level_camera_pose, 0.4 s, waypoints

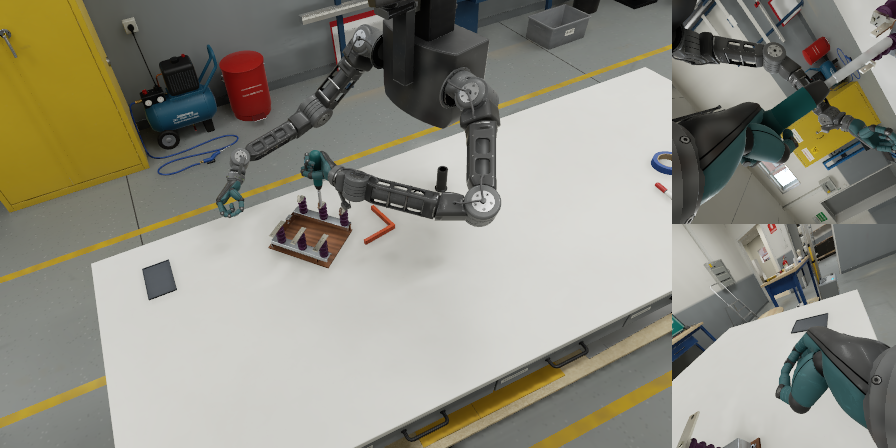R -451 1228 1257, 42 52 -74, -88 5 -47, 0, tips 18 39 106, 19 50 107, 7 44 70, -10 40 62. L -204 995 1228, -99 1 12, -12 -2 -99, 0, tips 36 -63 103, 20 -36 69, 5 -35 69, -9 -33 63. Base. Camera 1340, -6 71 70, 100 8 0
R387807564542552426412505453000t500500500i500500500m500500500r500500500 L449749557401501512488498401000t500500500i500500500m500500500r500500500 B500500500

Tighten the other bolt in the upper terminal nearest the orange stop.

Rt500501500i500499499 L449750576403503526474497403000t499498499i501492487m499489491r499491492
